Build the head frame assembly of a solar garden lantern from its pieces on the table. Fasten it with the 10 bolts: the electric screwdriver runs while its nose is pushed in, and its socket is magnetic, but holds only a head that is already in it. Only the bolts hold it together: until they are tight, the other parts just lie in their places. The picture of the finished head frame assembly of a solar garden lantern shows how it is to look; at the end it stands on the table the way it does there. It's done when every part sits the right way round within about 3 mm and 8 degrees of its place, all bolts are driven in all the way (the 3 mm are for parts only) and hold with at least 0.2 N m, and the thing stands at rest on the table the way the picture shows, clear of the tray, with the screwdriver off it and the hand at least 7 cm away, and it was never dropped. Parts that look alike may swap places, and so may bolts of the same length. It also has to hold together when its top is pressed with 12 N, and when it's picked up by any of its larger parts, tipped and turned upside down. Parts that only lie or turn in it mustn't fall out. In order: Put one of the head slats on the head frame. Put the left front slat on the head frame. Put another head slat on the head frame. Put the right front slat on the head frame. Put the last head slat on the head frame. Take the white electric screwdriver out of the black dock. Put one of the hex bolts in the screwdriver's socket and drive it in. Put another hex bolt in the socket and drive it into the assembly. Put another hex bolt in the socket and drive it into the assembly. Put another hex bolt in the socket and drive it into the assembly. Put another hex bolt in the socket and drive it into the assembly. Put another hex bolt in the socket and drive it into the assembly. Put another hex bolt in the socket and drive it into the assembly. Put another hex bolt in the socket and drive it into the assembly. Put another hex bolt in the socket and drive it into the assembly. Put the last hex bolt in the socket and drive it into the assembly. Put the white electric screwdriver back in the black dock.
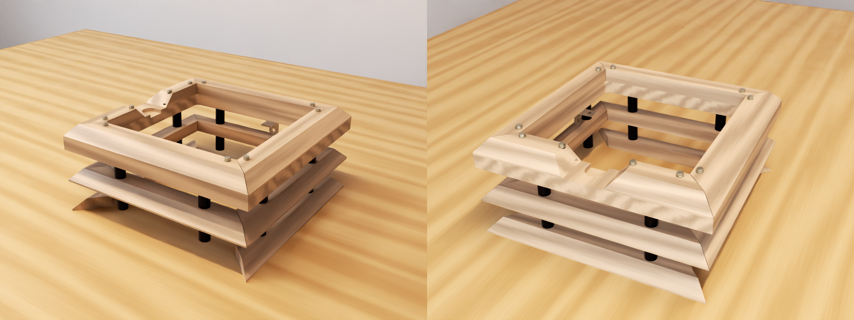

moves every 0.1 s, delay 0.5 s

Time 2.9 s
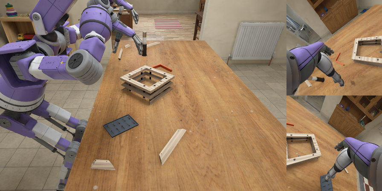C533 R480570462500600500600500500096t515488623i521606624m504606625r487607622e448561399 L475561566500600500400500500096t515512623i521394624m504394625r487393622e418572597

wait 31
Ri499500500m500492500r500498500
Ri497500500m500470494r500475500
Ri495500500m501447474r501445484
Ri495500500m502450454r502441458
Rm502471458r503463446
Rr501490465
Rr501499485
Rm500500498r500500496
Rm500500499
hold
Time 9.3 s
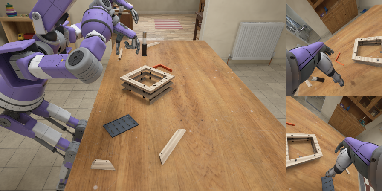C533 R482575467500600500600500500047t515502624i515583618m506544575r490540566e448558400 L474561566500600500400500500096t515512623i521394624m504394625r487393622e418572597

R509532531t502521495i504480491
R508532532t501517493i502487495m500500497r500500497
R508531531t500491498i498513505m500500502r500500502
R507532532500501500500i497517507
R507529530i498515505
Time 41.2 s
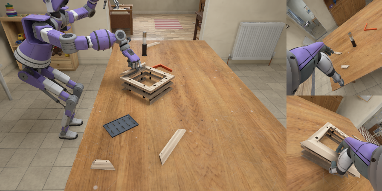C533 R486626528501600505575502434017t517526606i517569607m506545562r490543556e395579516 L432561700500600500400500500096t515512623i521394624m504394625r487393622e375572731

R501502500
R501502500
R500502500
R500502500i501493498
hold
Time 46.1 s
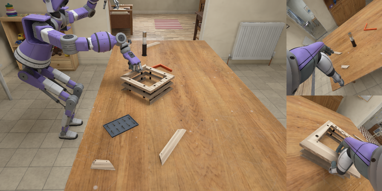C533 R487630527501600505575502434017t517525606i517569607m506545562r490543556e396580517 L432561700500600500400500500096t515512623i521394624m504394625r487393622e375572731

Rm500498507r500499505
Rt500497500m500498507r500499505
Ri500501500m500500506r500499505
Rm500501505r500499505
R500499500r500499504
R500498500m500500502
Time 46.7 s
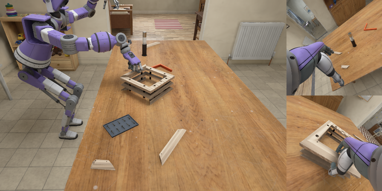C533 R487630527501600505575502434025t516519606i516575607m506543568r490542560e396580517 L432561700500600500400500500096t515512623i521394624m504394625r487393622e375572731

R500494500
R500489499
R497483496
R493480492499500501500
R488476485498500501500
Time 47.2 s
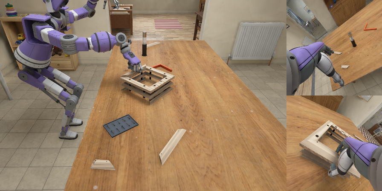C533 R487629527501600505575502434027t516518606i516575607m506544574r490540566e396580517 L432561700500600500400500500096t515512623i521394624m504394625r487393622e375572731

R484476480497500501500
R484479480
R487487486498500501500
R492493492
hold
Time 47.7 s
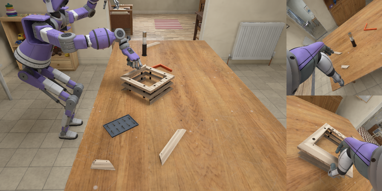C533 R483619522500600502575501434026t516518606i516575607m506544574r490540566e393576514 L432561700500600500400500500096t515512623i521394624m504394625r487393622e375572731

hold
hold
hold
hold
hold
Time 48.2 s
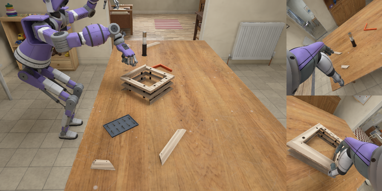C533 R478614517500600500575500434026t516518606i516575607m506544574r490540566e388574509 L432561700500600500400500500096t515512623i521394624m504394625r487393622e375572731

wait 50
Li499500500m500510500r500504501
Li497500500m500534493r500524499
Li495500500m501555471r501557481
Li495500500m502548457r502559455
Lm502526462r503537450
hold
Lm500502493r501501489
Lm500500495r500500495
Lr500499496
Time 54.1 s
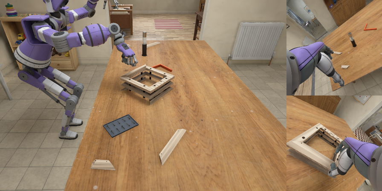C533 R478614517499600500575500434026t516518606i516575607m506544574r490540566e389574509 L432561700500600500400500500075t515512623i516395624m505449598r488450602e375572731

hold
hold
hold
hold
hold
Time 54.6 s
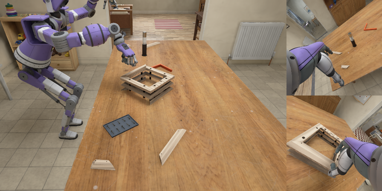C533 R478614517499600500575500434026t516518606i516575607m506544574r490540566e389574509 L432561700500600500400500500072t515512623i515395624m506456575r490460567e375572731

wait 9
R499499501 L501501500t500496501i500509502
R497497503500499500500 L504505502500501500500t500491502i500515502
R493494506500497500500 L507512504500503500500t500489501i500516497e490502505
R487492511500495500500 L512521507500505500500t500488500i500512492e481502510
R482489516500494500500 L515528510500507500500t500490496i500510485e477503511
R477487519500493500500 L518535513500508500500t500490490i501510486
R474483522500491500500 L520538514500509499500t500488483i500503492
R471484524500490501500 L521541516500509499500t501490486i501503497
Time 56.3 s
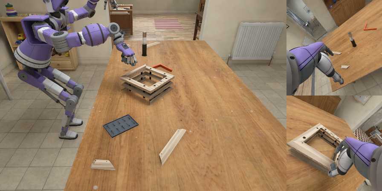C533 R477613518500600500576500435026t516518606i516575607m506544574r490540566e387573508 L433563701500600500400500502056t515504625i515410625m506456574r490460566e374572732

R470481525501490501500 L522541516500509500500t500494497i501503498
R470480526501490501500 L522542516500509500500t500489502i502513495m500500497r500500498
R471481525500491501500 L522543515500510499500t501480496i504521492r500500497
R470481525500491500500 L522544515500510499500t501478491i503519492m500500497r500500497
R471482525500490501500 L522542514500509500500t500509497i498490504m500501500r499500500
